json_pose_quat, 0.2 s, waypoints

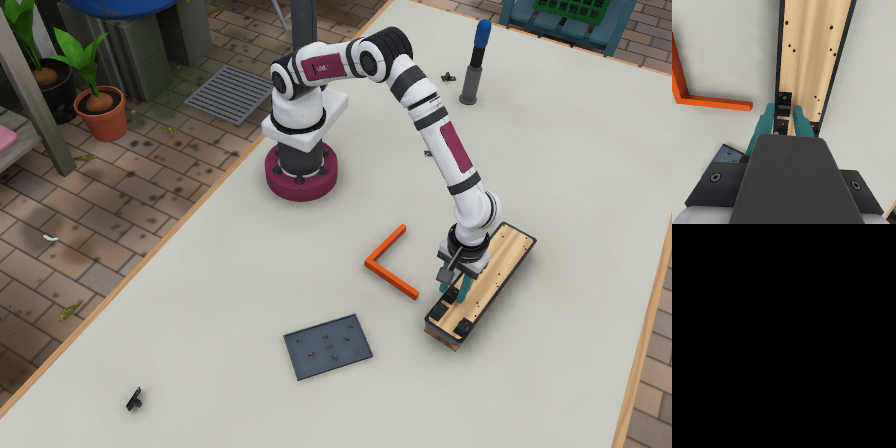R 443 -170 825, 0 1 -100, 99 -17 0, 27. Camera 539 -804 1764, -31 55 -78, 87 49 1
{"arm": {"position": [0.443, -0.170, 0.825], "rotation": [0.004, -0.765, -0.644, -0.002], "gripper": 0.027}}

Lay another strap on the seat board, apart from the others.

{"arm": {"position": [0.437, -0.155, 0.840], "rotation": [0.004, -0.765, -0.644, -0.003]}}
